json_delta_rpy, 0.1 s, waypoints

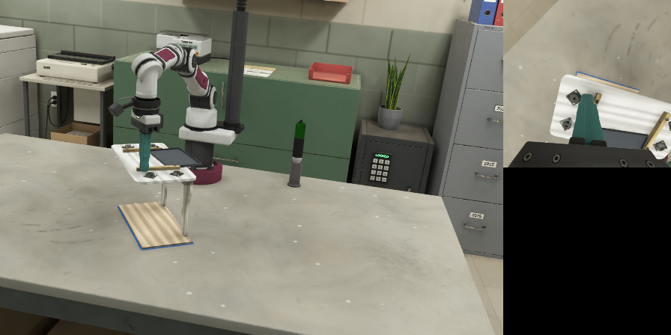R 540 5 210, -1 -1 -100, -68 -73 1, 0. Camera 1778 473 669, -94 -15 -32, -19 98 9

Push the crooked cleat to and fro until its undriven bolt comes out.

{"arm": {"position": {"x": 0.3, "y": -0.1, "z": -3.4}, "rotation": {"roll": 0.1, "pitch": 0.0, "yaw": -0.1}, "grip": 0.01}}
